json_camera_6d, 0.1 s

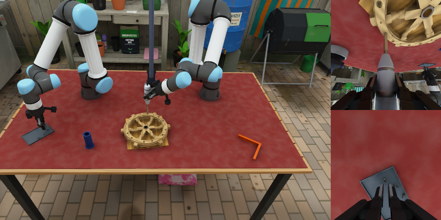R -695 88 1312, -4 75 66, 39 62 -68, 10. L -97 -88 1333, -69 23 69, -50 54 -68, 37. Camera 1001, 4 -76 -65
{"right": {"position": [-0.695, 0.088, 1.312], "rotation": [0.921, -0.225, 0.317, 0.387, 0.622, -0.681], "gripper": 0.010}, "left": {"position": [-0.097, -0.088, 1.333], "rotation": [0.525, 0.812, 0.256, -0.502, 0.538, -0.678], "gripper": 0.037}}

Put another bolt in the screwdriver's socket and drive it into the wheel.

{"right": {"position": [-0.695, 0.088, 1.312], "rotation": [0.920, -0.227, 0.319, 0.389, 0.622, -0.680], "gripper": 0.010}, "left": {"position": [-0.097, -0.088, 1.332], "rotation": [0.524, 0.812, 0.256, -0.501, 0.538, -0.678], "gripper": 0.027}}
